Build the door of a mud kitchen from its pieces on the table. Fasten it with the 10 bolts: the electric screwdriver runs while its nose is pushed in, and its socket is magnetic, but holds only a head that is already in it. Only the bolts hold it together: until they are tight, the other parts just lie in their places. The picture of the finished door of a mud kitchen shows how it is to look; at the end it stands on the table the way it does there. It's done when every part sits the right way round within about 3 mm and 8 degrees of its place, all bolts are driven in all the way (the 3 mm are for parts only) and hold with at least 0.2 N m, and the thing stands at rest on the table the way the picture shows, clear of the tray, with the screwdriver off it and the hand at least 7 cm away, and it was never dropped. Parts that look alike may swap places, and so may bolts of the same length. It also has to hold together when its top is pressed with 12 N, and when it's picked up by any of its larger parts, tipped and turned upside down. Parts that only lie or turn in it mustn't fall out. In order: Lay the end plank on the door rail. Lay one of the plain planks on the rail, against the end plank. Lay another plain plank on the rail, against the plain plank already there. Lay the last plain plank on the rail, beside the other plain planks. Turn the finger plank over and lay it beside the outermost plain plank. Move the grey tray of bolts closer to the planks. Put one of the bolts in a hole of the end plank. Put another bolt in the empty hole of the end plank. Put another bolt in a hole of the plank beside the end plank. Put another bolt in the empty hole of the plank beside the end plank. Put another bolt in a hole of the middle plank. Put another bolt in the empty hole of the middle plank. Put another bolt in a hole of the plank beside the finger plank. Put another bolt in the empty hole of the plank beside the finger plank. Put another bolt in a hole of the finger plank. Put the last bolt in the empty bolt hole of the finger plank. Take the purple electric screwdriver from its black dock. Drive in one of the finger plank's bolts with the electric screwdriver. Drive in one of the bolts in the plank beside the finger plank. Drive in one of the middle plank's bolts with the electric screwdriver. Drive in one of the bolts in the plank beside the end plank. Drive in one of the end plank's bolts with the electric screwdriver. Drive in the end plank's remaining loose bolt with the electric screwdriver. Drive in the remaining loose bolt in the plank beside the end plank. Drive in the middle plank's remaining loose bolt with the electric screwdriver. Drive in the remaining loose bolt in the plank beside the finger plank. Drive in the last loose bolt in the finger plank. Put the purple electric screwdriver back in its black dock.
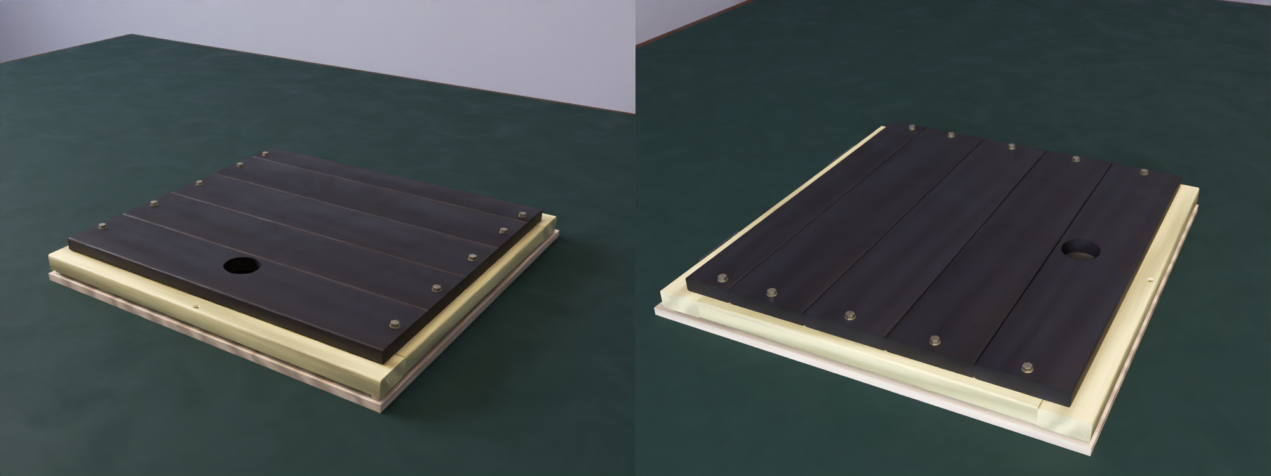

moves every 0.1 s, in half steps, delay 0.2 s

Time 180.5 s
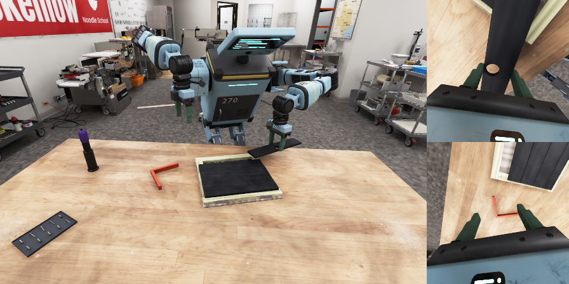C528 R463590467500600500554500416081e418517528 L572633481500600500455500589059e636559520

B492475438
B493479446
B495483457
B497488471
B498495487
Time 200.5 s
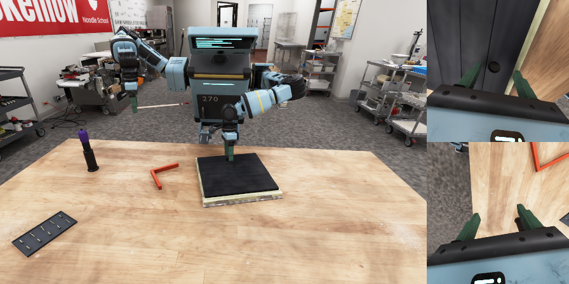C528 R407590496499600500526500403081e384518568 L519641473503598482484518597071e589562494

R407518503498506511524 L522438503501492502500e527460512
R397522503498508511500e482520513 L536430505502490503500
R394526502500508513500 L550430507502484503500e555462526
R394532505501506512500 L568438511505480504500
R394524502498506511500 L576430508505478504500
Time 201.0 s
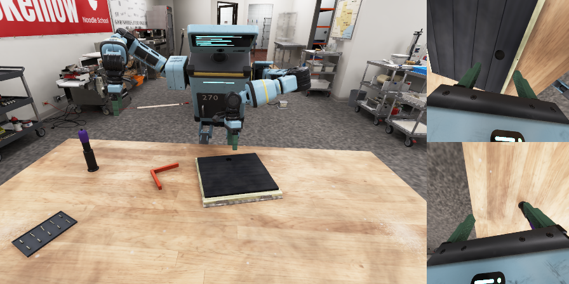C528 R385594497491600499521501402110e379522572 L523626473502598482479518596071e596553497

R397532503498506514500 L586440511505474504500
R400536503498506514500 L590446510505472504500e577482549
R400538503500508513500 L590448510508474504500
R397542503498508511500 L590450510508474504500
R398546502498506511500 L593456510507472502500
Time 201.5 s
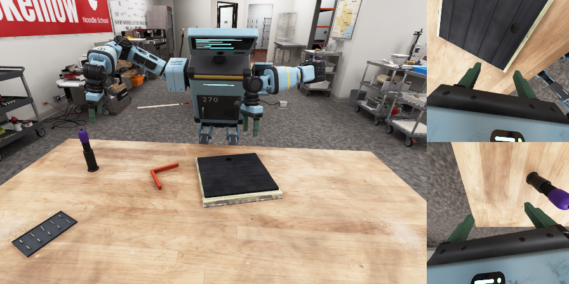C528 R356603498480598499515502401110e375530573 L545609476502599487457513590071e616547509

R400544500497506512500 L596456510507472502500e563500560
R403544501497506512500 L597460512507472502500
R404548502497506512500 L597464512507470502500
R404552502497506512500 L594470512508470501500
R408554501497504512500 L586474511507474500500
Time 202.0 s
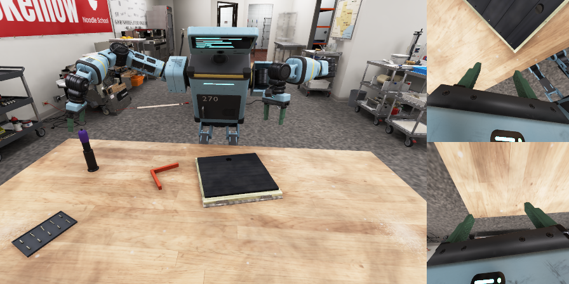C528 R329614499470596500508502400110e371539568 L570597479501600493436506576071e634547525

R411554502498504511500 L573480507506478501500
R417550500497506510500 L559486505506482501500e520506533
R430544497496504508500 L541492504503488500500
R446536498496502508500 L525494504502492499500
R463524498
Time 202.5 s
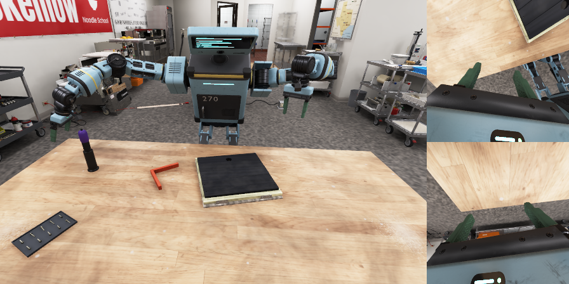C528 R304628500461592500502502400110e370552557 L592591482500600499420500560071e644551537

R479516496
hold
R498502497
hold
hold
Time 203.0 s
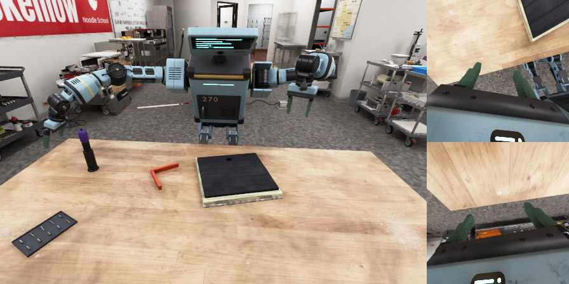C528 R295634500458591500501500400110e371561551 L595590482500600500418500557071e645552539

hold
B500498503
B499492509
B498486517
R497502502500502500500 B497480524
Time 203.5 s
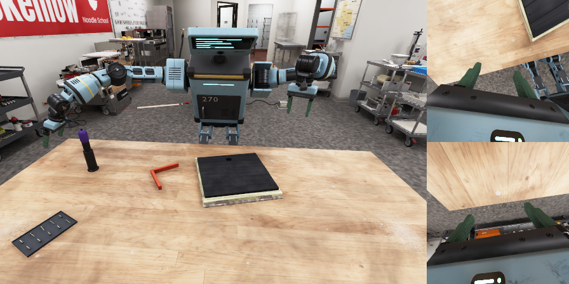C528 R296634498458591499502500400110e371561551 L595590483500600500417500556071e645552539

R498502501 B496475530
B495470535
B495467539
B495466541
B495465542
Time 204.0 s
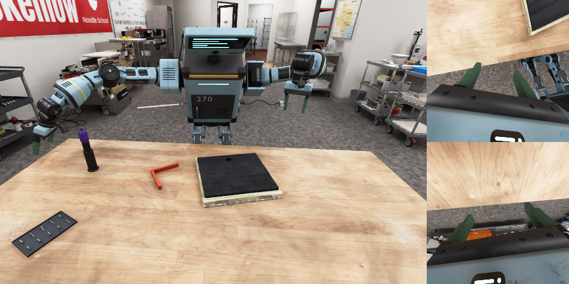C528 R295634478458591495512500401110e365561540 L594590495500600500412500547071e638552554

L502500499 B495465542
B496467540
B496470536
B496474532
B497478527
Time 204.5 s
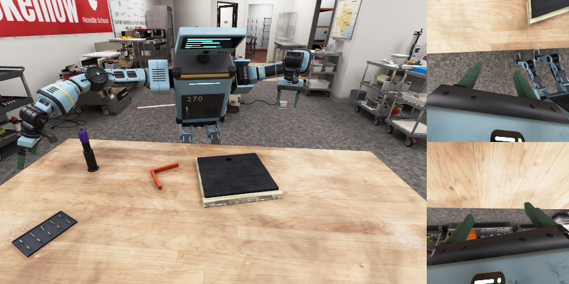C528 R297634450460591488527500404110e357561521 L590590512500600500406500533071e625552578

B498483520
B498490512
B499496505
B498496505
B495491512
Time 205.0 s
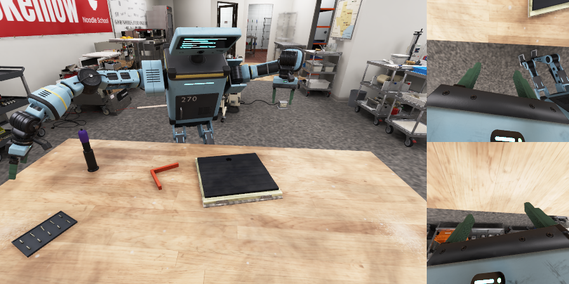C528 R300635435461591486535500406110e354561510 L587590521500600500403500526071e616552591

R497502500 B491484522
B488477530
B485472537
B483468542
B482466546
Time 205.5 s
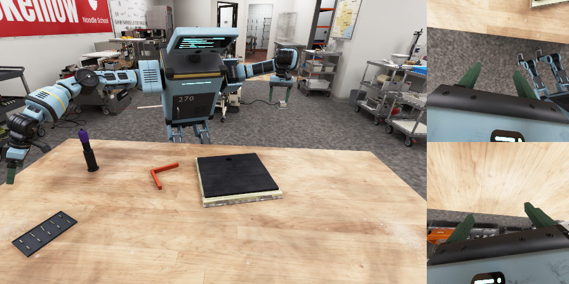C528 R304634425462591482541500409110e353561504 L585590532500600500402500519071e609552601

B482465547
B482465546
B483467543
B485471539
B487475534
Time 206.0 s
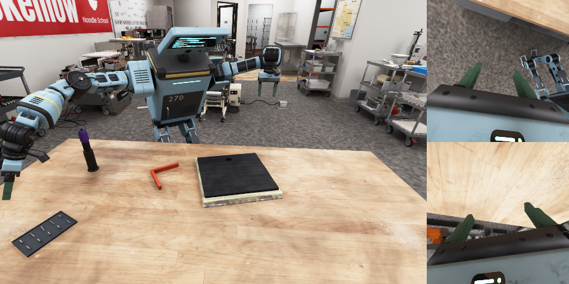C528 R316634403465591476556500417110e351561490 L574590556500600500400500501071e587552628

B490481526
B493487518
B497494509
B496496507
B490492515
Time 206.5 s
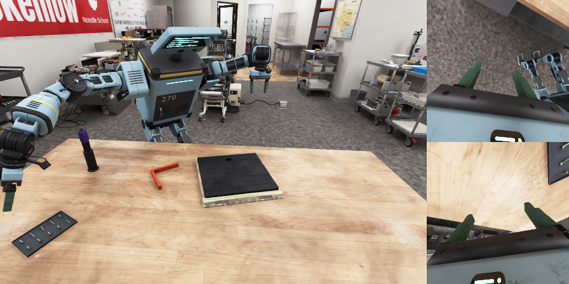C528 R325635391468591473565500424110e351561479 L566590569500600500400500491071e569552644

B481484530
B473476543
B467469553
B464466558
B464466559
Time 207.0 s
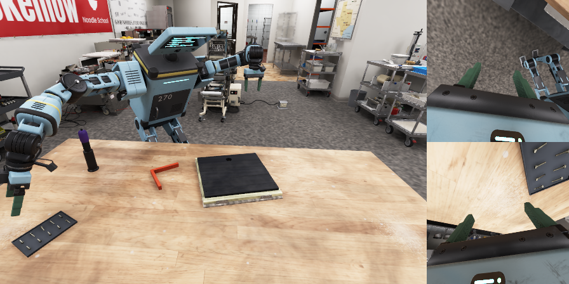C528 R336634384471591470572500431110e352561475 L558590586500600500402500481071e556552658

B466468557
B469471551
B475477541
B483485528
B492493514
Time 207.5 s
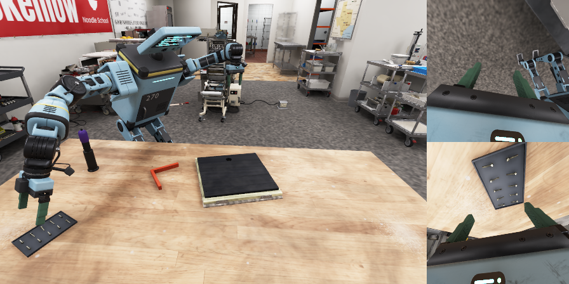C528 R359634374478591464585500447110e356561466 L534590618500600500408500461071e516552688

hold
hold
hold
hold
hold
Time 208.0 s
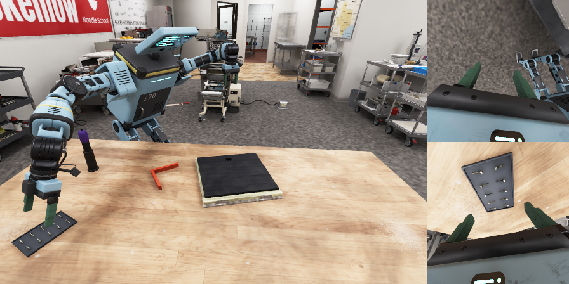C528 R364634372479591463587500450110e358561464 L530590622500600500409500458071e506552694

hold
hold
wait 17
R500506500
R500514500
R500522497
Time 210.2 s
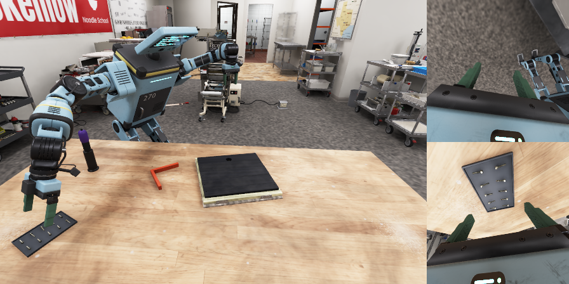C528 R364634372479591463587500450110e358561464 L529590623500600500409500458071e506552694

R499530498
R499538498
R499540498
R499534498
R500526500
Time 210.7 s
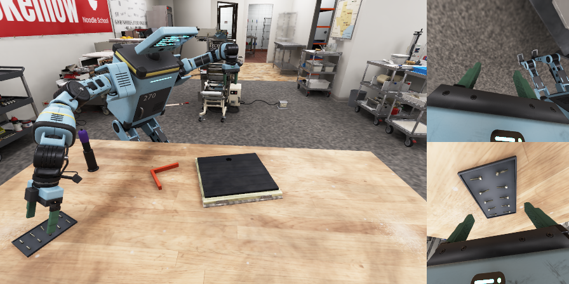C528 R364642372479591463587500450110e360565463 L529590623500600500409500458071e506552694

R502518499
R502512499
hold
hold
hold
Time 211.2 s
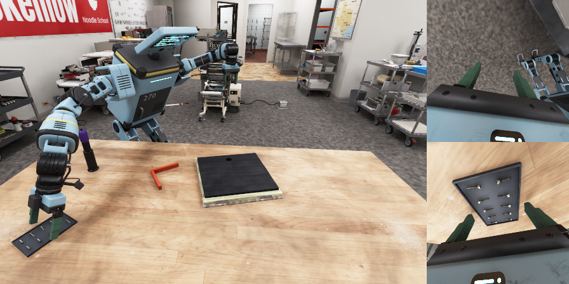C528 R364648372479591463587500450110e362571463 L529590623500600500409500458071e506552694

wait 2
R500502500
R500506500
R500508500
R500510500
R500510500
R500510500
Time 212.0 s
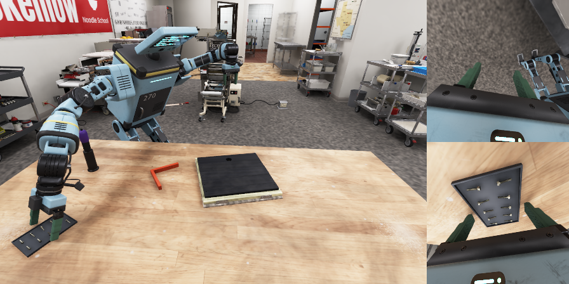C528 R364649372479591463587500450110e363572463 L529590623500600500409500458071e506552694

hold
R500500500
hold
hold
hold
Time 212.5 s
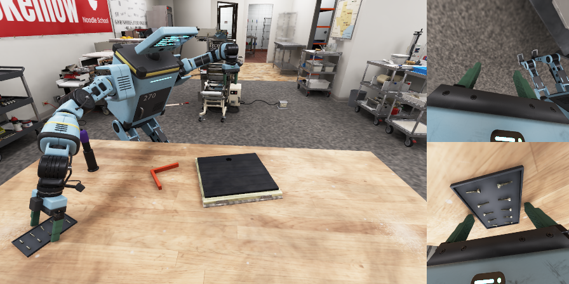C528 R364650372479591463587500450110e363573463 L529590622500600500409500458071e506552694

hold
hold
hold
hold
R500498500500500500460
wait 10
R500498500
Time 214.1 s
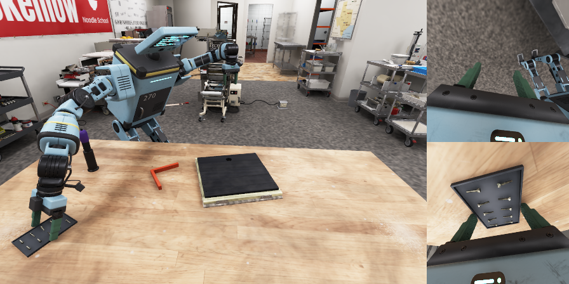C528 R364650372479591463587500450096e363572463 L529590623500600500409500458071e506552694

hold
R500494500
R500492500
R502490499
R502488499
R502486499
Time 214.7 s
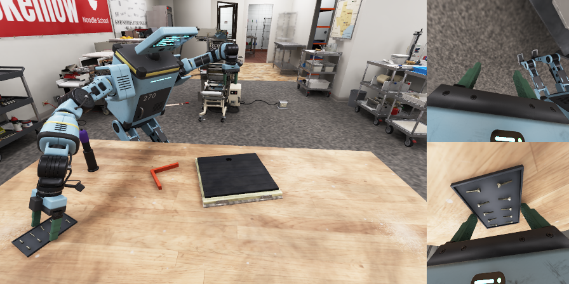C528 R364650372479591464587500450096e363572463 L529590622500600500409500458071e506552694

R500486500
R501482502
R501482502498500501500
R501486502
R500488500
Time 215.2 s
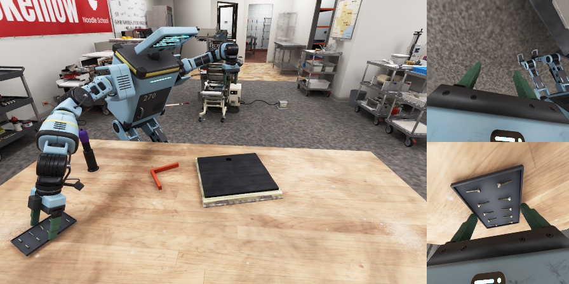C528 R364648372479591464587500450096e362571463 L529590622500600500409500458071e506552694

hold
R503490500
hold
hold
hold
